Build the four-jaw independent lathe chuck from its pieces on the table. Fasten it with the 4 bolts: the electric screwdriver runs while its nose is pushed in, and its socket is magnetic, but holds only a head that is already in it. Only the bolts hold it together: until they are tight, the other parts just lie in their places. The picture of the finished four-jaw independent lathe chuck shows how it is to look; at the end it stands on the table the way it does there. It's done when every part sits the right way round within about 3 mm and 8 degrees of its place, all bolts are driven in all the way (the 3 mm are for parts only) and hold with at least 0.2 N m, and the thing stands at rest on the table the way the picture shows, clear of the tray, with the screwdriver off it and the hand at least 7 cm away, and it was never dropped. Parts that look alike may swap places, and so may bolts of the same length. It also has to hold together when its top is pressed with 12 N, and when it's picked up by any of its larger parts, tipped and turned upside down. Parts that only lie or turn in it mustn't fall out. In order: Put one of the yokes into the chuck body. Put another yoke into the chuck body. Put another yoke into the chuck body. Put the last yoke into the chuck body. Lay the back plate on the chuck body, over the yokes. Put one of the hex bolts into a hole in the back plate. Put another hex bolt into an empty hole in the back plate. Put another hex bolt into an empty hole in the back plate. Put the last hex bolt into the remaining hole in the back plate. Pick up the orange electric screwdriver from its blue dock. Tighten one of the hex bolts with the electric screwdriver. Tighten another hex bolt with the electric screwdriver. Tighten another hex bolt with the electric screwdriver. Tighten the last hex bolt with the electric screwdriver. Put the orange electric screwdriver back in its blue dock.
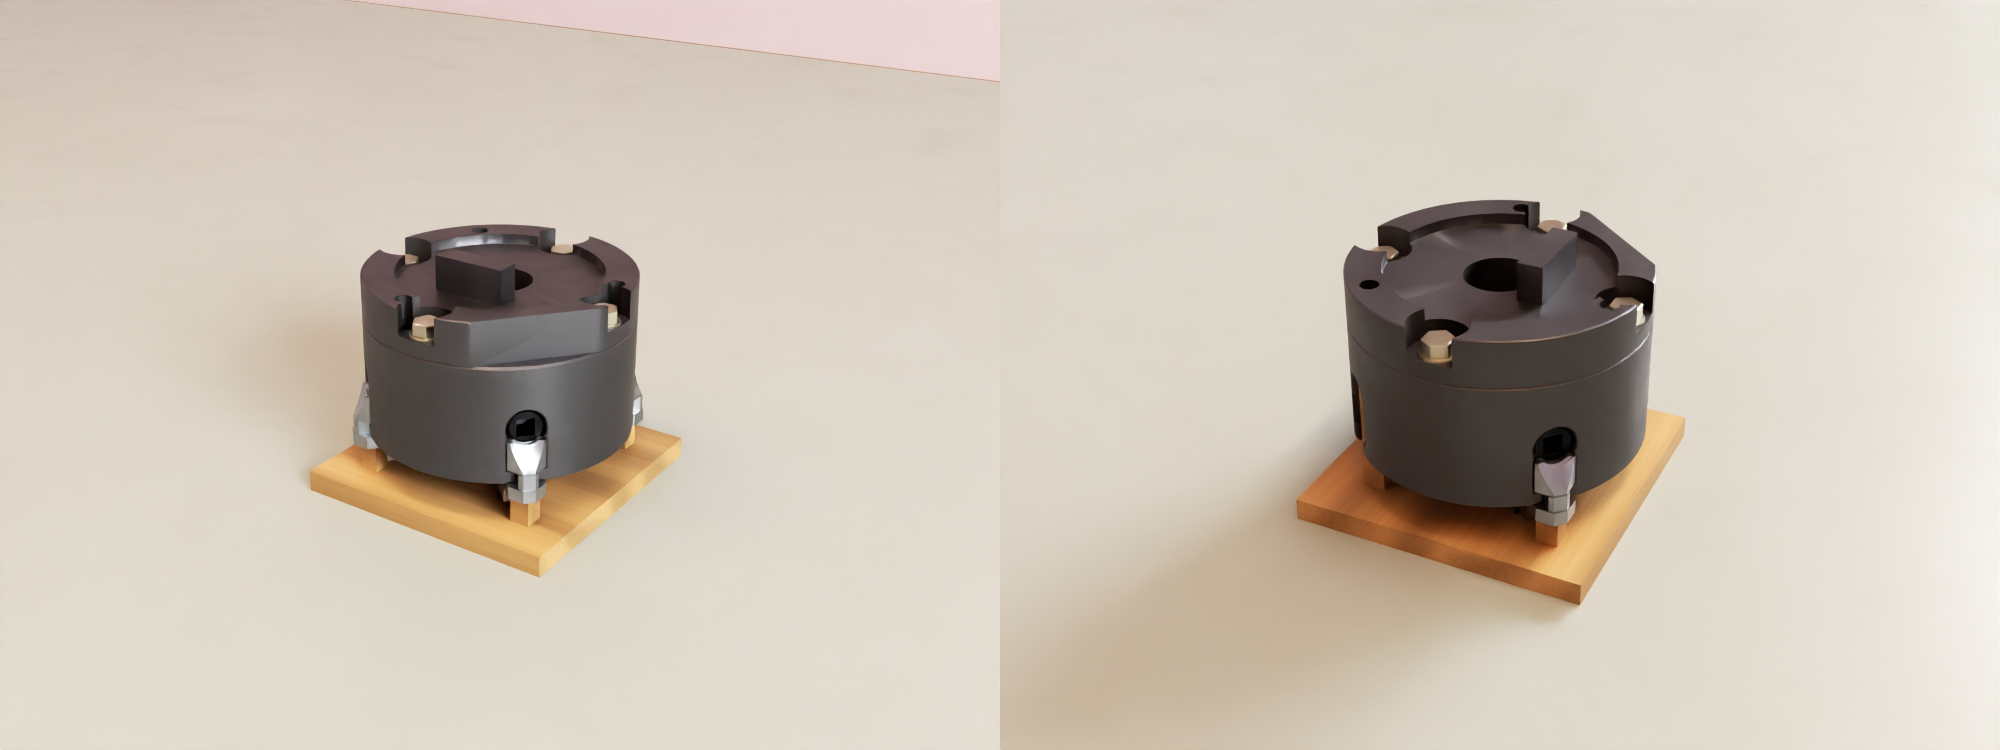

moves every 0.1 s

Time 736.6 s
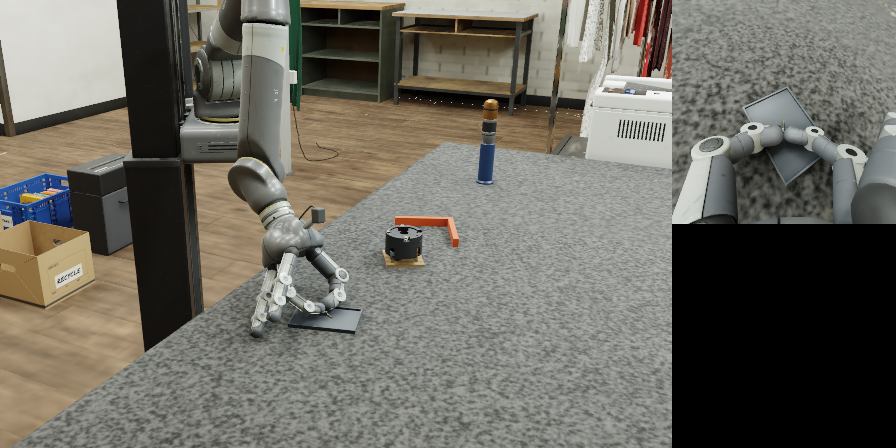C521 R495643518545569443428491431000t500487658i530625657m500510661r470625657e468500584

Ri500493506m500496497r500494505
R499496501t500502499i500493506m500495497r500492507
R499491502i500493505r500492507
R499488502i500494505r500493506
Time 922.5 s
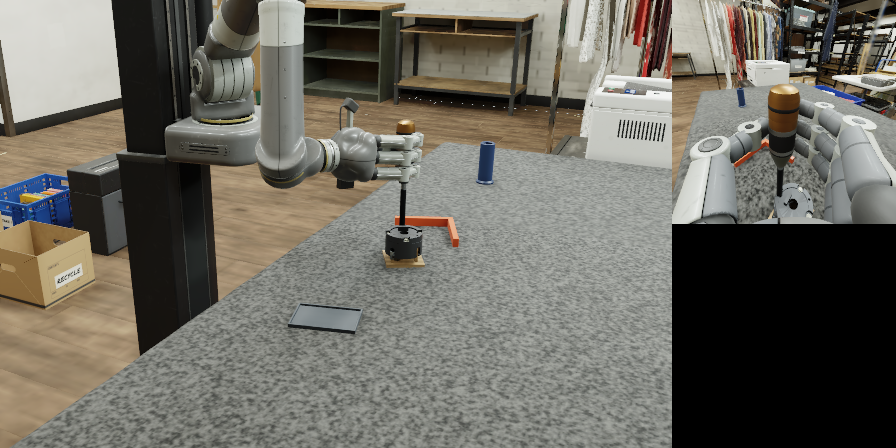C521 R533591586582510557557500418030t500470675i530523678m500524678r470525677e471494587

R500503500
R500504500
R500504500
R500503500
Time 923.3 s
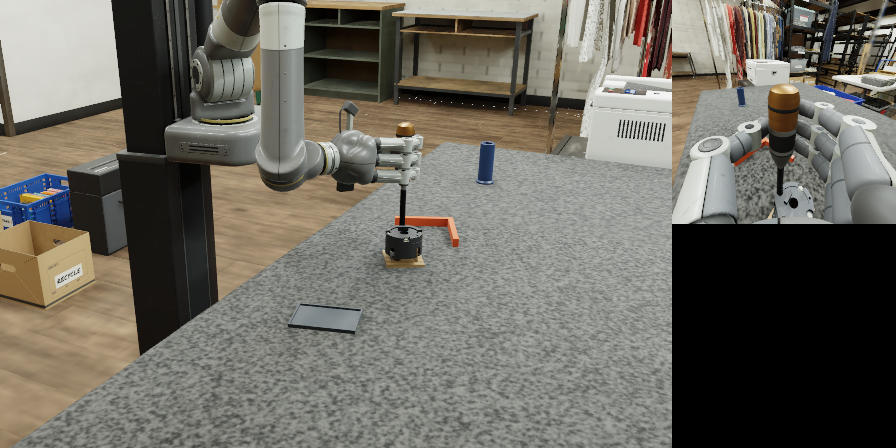C521 R533592586582510557557500418030t500470675i530523678m500524678r470525677e472495586

hold
R500502500
hold
R500503500
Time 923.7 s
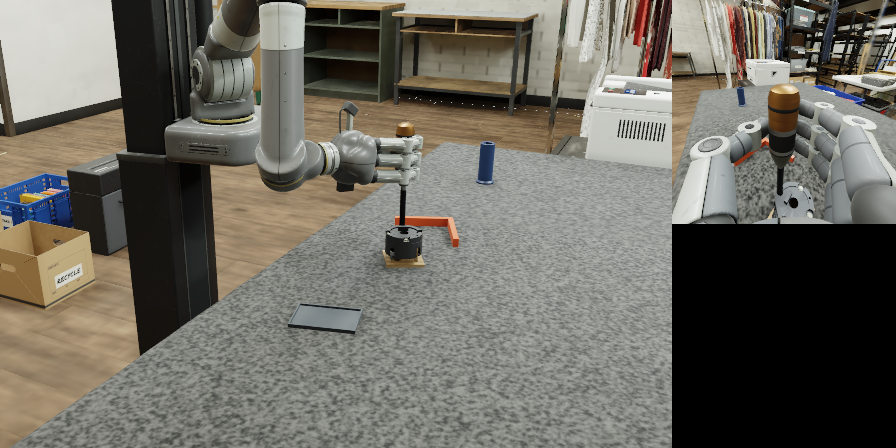C521 R533592586582510557557500418030t500470675i530523678m500524678r470525677e472495586

hold
hold
hold
hold
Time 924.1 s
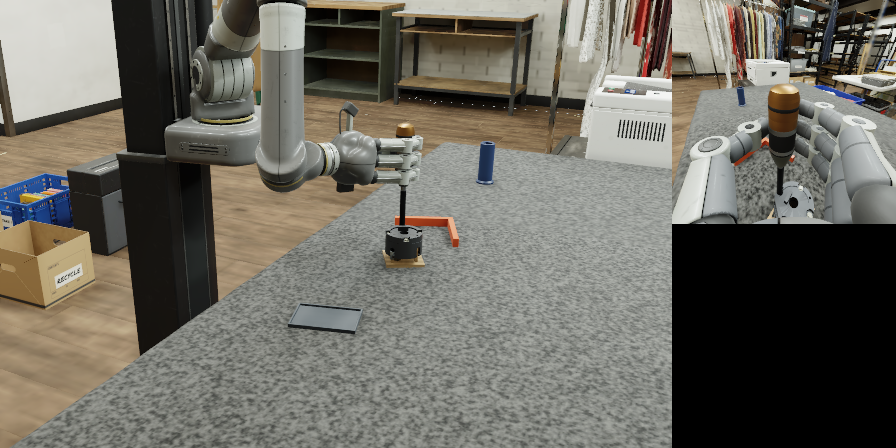C521 R533592586582510557557500418030t500470675i530523678m500524678r470525677e472495586

hold
R500503500
hold
hold
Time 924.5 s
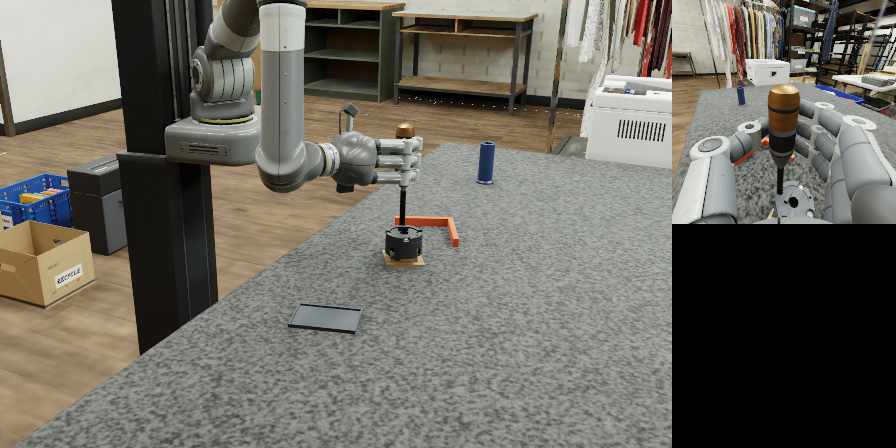C521 R533593586582510557557500418030t500470675i530523678m500524678r470525677e472495585

hold
R501502500
R501503500
hold
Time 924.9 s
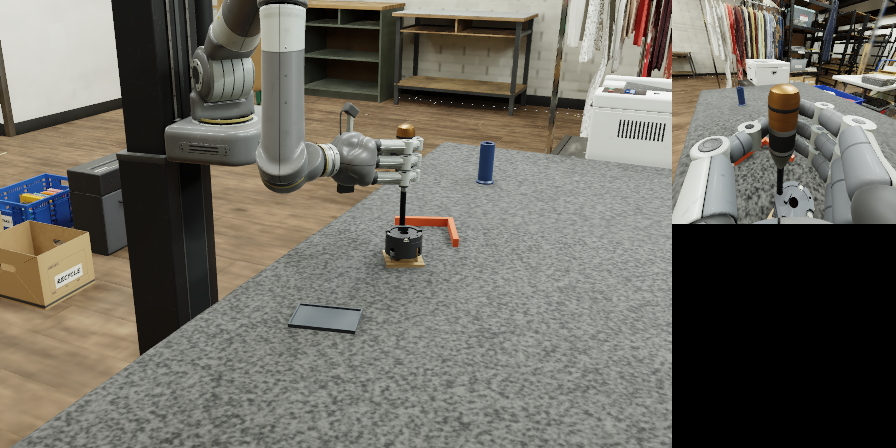C521 R533593586582510557557500418030t500471675i530523678m500524678r470525677e472495585

hold
Rt500518494i500488496m500486495
Rt500517495m500484495r500487496
Rm500486495
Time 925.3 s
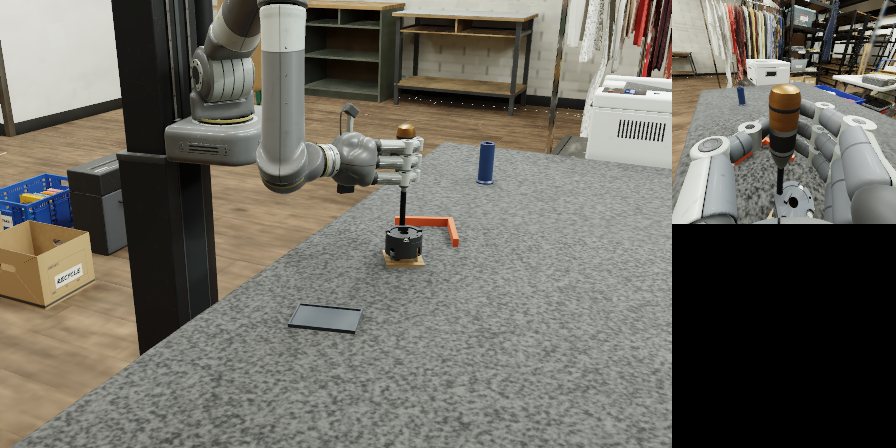C521 R533593586581510557557500418030t500471675i530524678m500525678r470525677e472495585

Rt500519494
R500502500i500489497r500489497
hold
Ri500490497
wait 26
Rm500488496
hold
hold
hold
hold
hold
hold
hold
hold
hold
hold
hold
hold
hold
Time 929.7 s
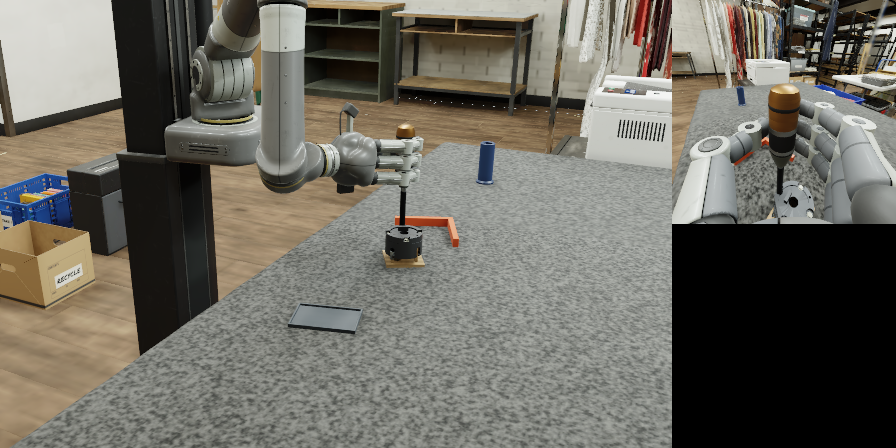C521 R533593586582510557557500418030t500471675i530523678m500524678r470525677e472495585

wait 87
Ri500489496
hold
hold
hold
R500501500i500490497
R500495500
R500488502
R504483508500499500500
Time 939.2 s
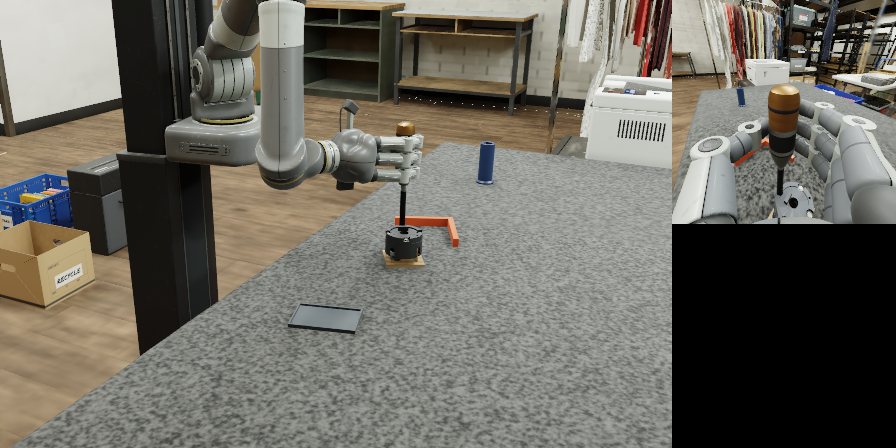C521 R533591586582510557557500418030t500470675i530523678m500524678r470525677e471493587

R509480517500497500500e501486518
R517484529500495500500
R524488539500494500500
R524488543500493500500
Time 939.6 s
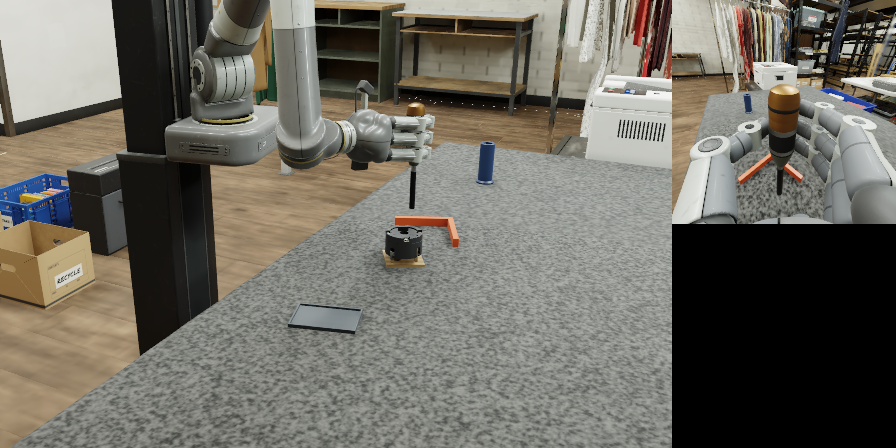C521 R540584598578510562563500422030t500470675i530523678m500524678r470525677e473488596

R522487542500493499500
R523488543500493500500
R525489545500493500500e510493524
R525490545500493500500
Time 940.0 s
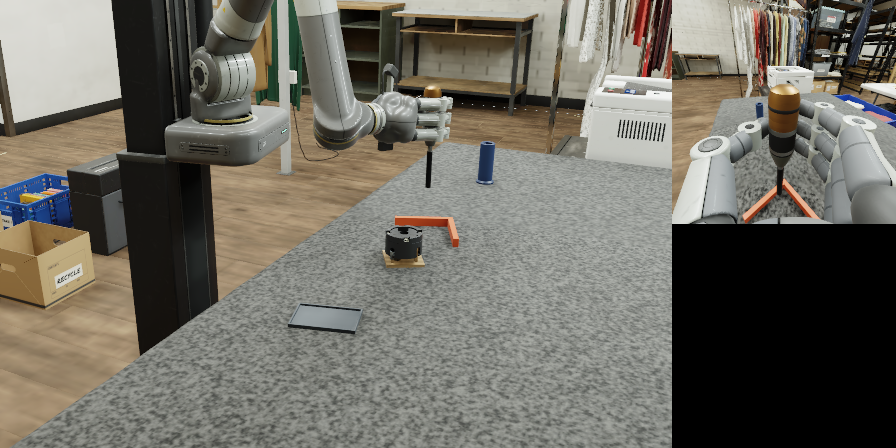C521 R549579615571510570570500429030t500470675i530523678m500524678r470525677e477484606

R525491544500493500500
R524491541500493500500
R523491541500493500500
R524492543500493500500
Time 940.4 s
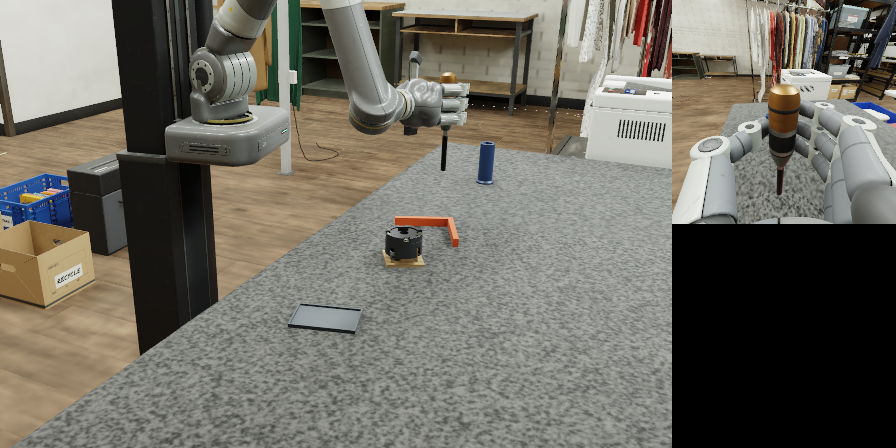C521 R560575635563510577578500437030t500470675i530523678m500524678r470525677e480482613

R524493544500493500500
R525494542500493500500
R525494539500494500500e515504515
R526495540500494499500
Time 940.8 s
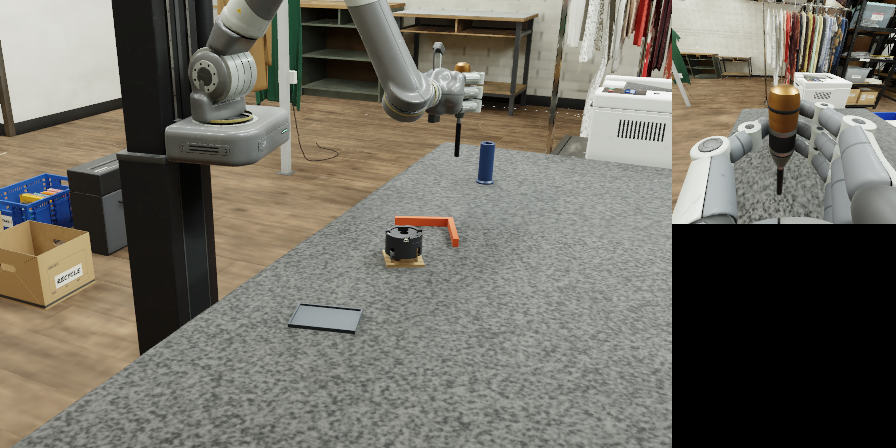C521 R573572657552510585585501447030t500470675i530523678m500524678r470525677e486483620

R526496543500493499500
R526498545500493500500
R525498546500493500500
R524499544500494500500r500489496
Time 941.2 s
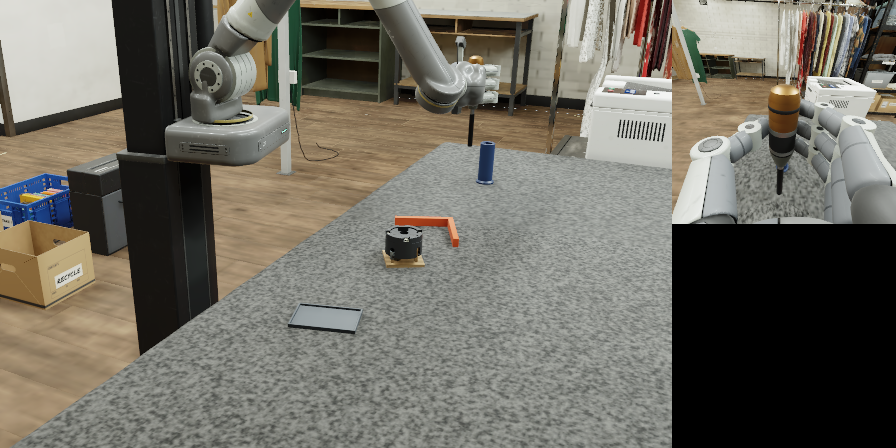C521 R584571677542510590591500458030t500470675i530523678m500524678r470525677e495487625

R523499541500494500500e518512516
R524500542500494500500
R525501545500494500500
R524502542500494500500r500489497
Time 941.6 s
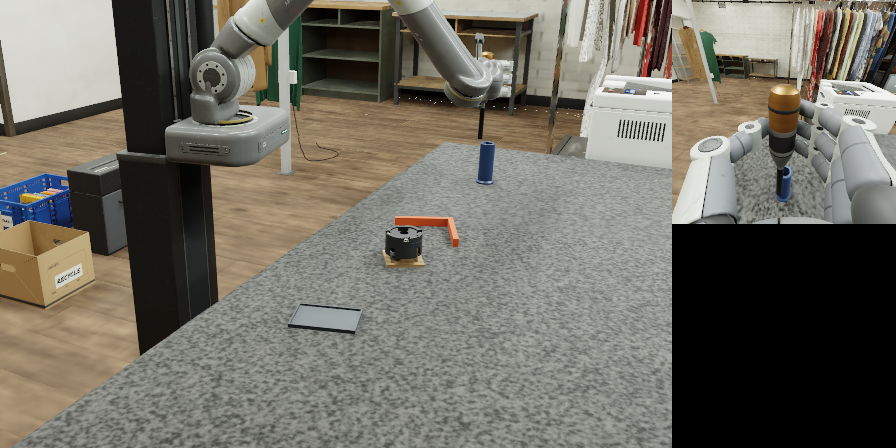C521 R593572694533510594594501466030t500470675i530523678m500524678r470525677e504494632

R521504536500495500500
R515506524500497500500
R508506512500498499500
R503504503
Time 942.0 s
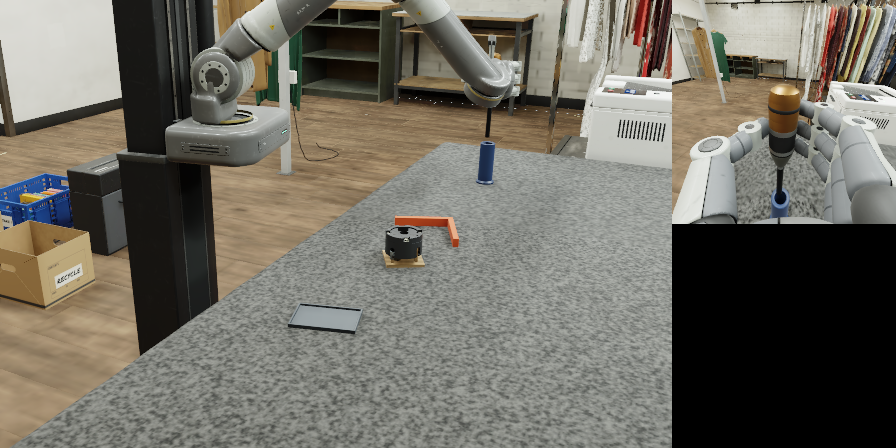C521 R601574709526510596597501474030t500470675i530523678m500524678r470525677e511501635

hold
hold
hold
hold
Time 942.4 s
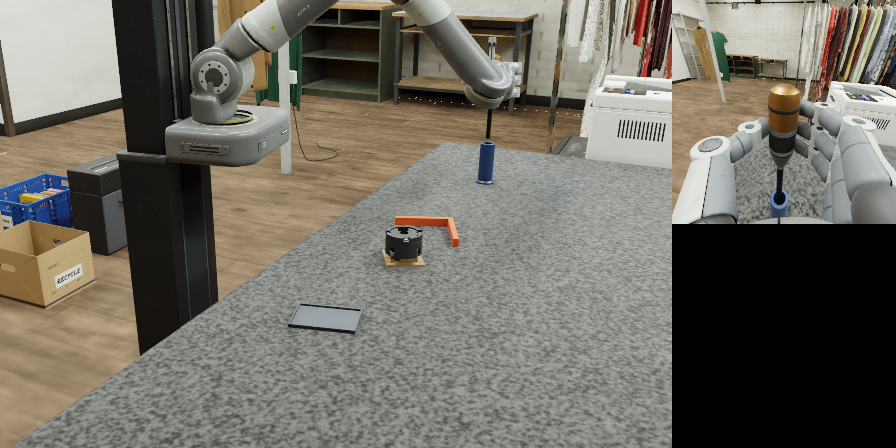C521 R602575709526509596597500474030t500470675i530523678m500524678r470525677e511502635

hold
hold
hold
hold
hold
hold
hold
hold
hold
hold
hold
hold
hold
hold
hold
hold
hold
hold
hold
hold
hold
hold
hold
hold
hold
hold
hold
hold
hold
hold
hold
hold
hold
hold
hold
hold
hold
hold
hold
hold
hold
hold
hold
hold
hold
hold
Rm500489497
hold
hold
hold
hold
hold
hold
hold
hold
hold
hold
hold
hold
hold
hold
hold
hold
Rt500520493
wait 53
R500500500
R500504500499500500500
R500510500
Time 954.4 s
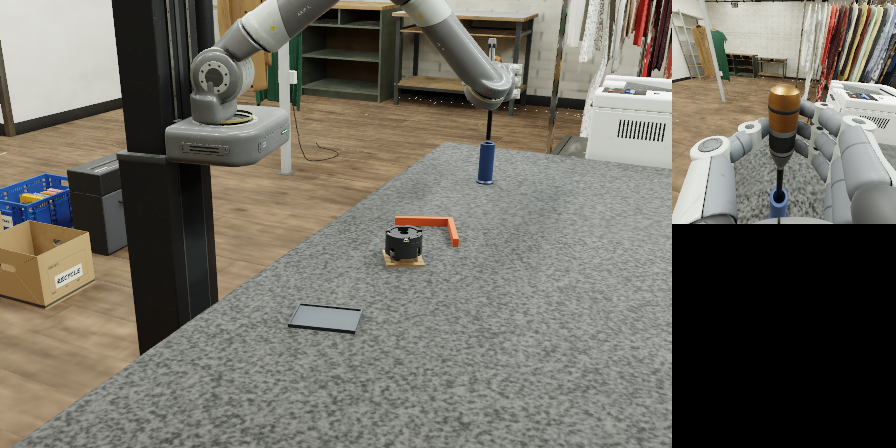C521 R602576709526510596597500474030t500470675i530523678m500524678r470525677e512502636

R500521499
R500531498
R500534498e514518502
R500532500499501501500
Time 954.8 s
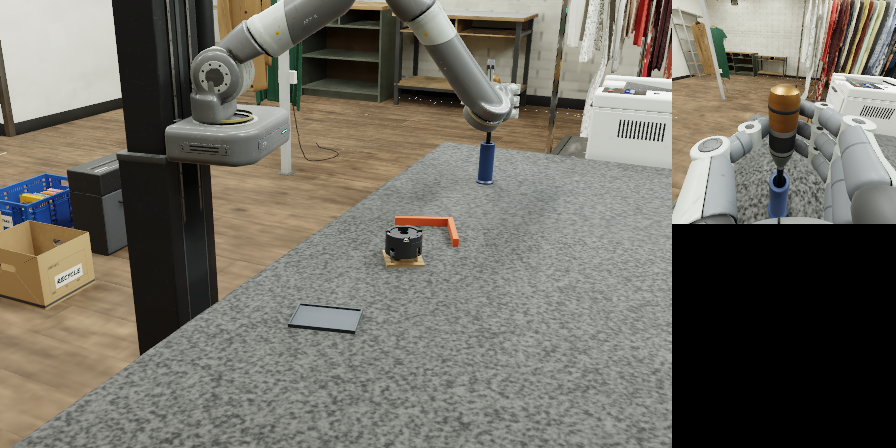C521 R602590708526511596597500474030t500470675i530523678m500524678r470525677e517509636

R499529501
R499526500500500500500
R500518499
R499510500
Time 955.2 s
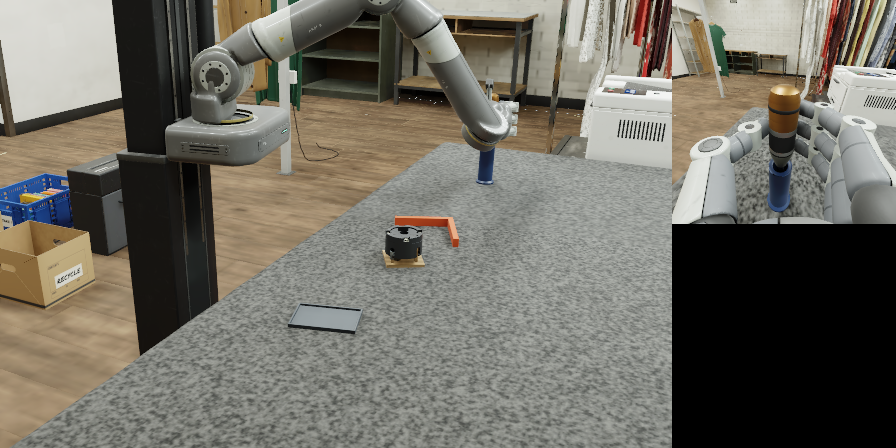C521 R602600709526511596596500474030t500470675i530523678m500524678r470525677e521516635

R499503500
R500500500
hold
hold
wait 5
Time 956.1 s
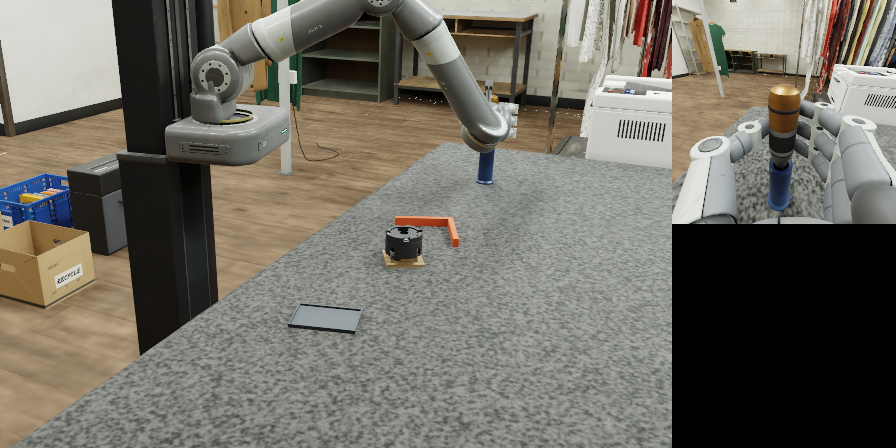C521 R602601709526511596596500474030t500470675i530523678m500524678r470525677e522517635

R500501500
R500503500
R499505500
R499505500
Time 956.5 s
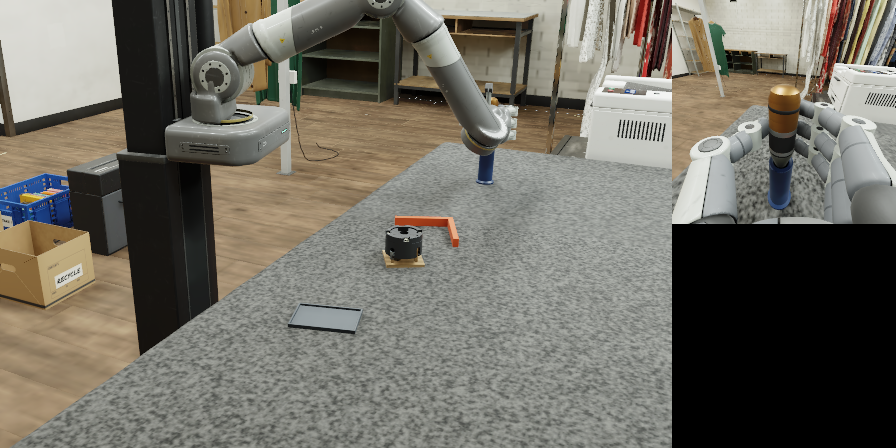C521 R602603709526511596596500474030t500470675i530523678m500524678r470525677e522518635

R500504499
R500503499
R500502500
hold
Rr500490497
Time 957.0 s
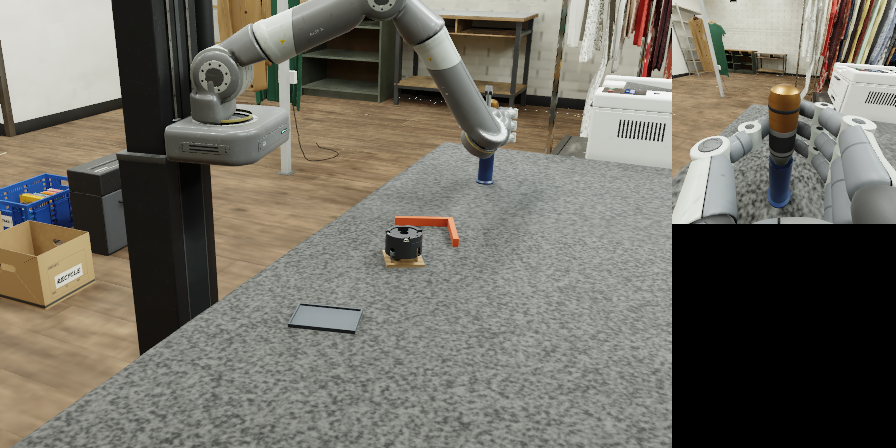C521 R602604709526511596596500474030t500470675i530523678m500524678r470525677e523519635

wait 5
Rt500510497i500495499m500494499r500495499
Rt500501500i500499500m500499500r500499500
Rt500498500i500501500m500501500r500501500
Rt500497500i500503500m500503500r500503500
Rt500497500i500504500m500504500r500504500
Rt500492500i500511500m500510500r500509500
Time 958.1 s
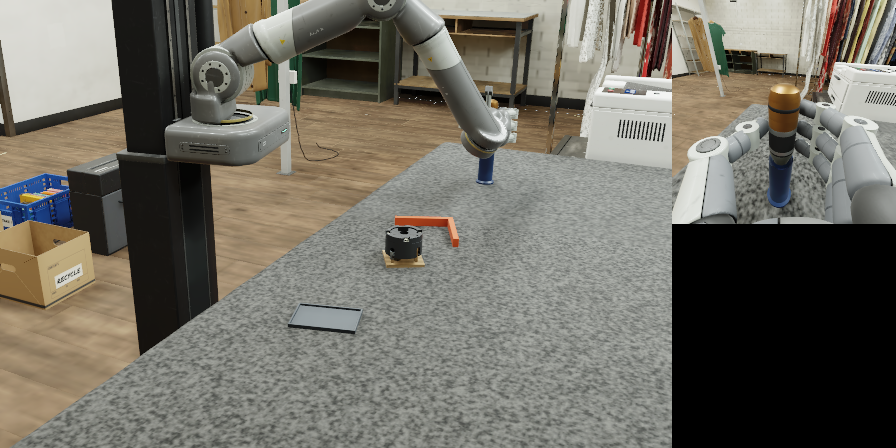C521 R602604709526511596596500474037t500467676i530526678m500527678r470528677e523519635

Rt500484500i500518500m500518500r500516500
Rt500487500i500517500r500515500
hold
hold
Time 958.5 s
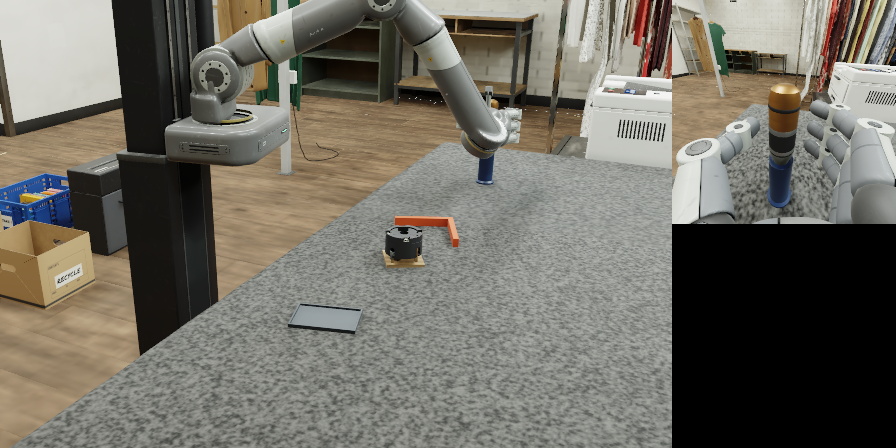C521 R602604709526511596596500474064t500455676i530543678m500543678r470542678e523519635

Rm500502500
Rr500501501
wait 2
R499500497t500494500i500505500m500505500r500505500
R497500492
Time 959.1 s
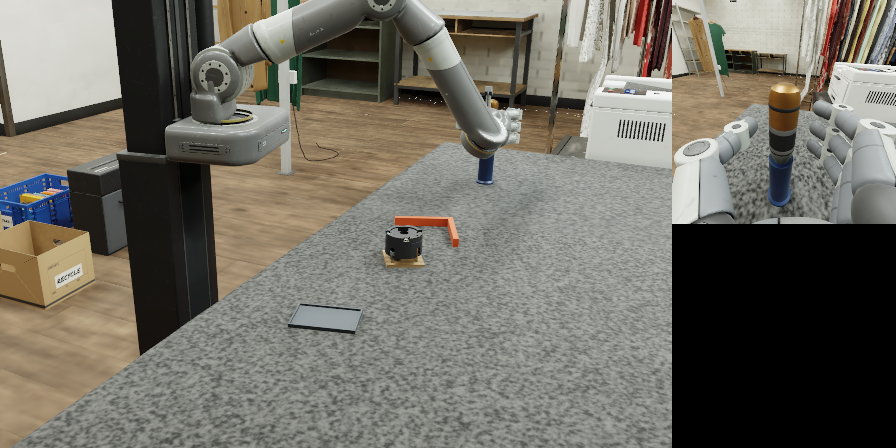C521 R602604708526511596596500474073t500451676i530547678m500547678r470547678e523519635

R495498485
R494497479m500502500
R493497475
R493497473
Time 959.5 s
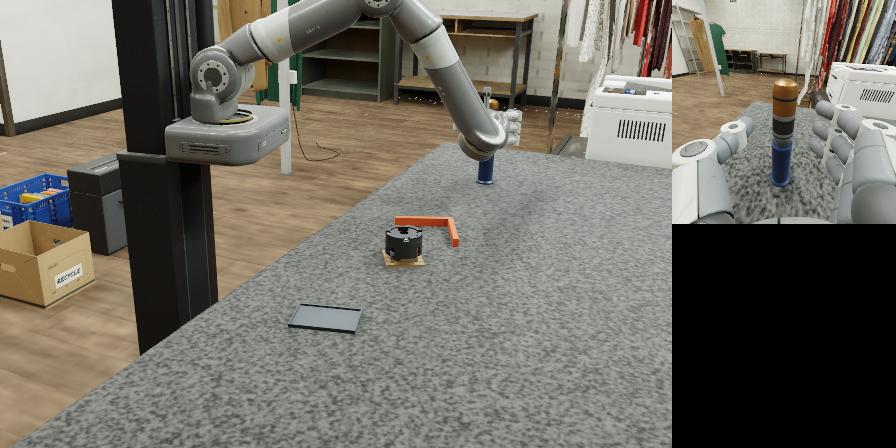C521 R599603698526511596596500473079t500447676i530550678m500550678r470550678e521517630

R494497475
R495498481e497497494
R496498489
R498499496
